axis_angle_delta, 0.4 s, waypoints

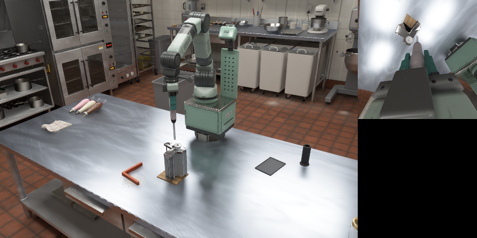R 436 53 375, 0 0 -100, -73 -68 0, 35. Camera 1507 891 947, -72 -54 -43, -59 81 -4

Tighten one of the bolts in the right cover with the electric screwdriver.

position: 1.5 -2.0 -0.7; rotation: -0.34 -0.94 -0.03 0.2; gripper: 0.1
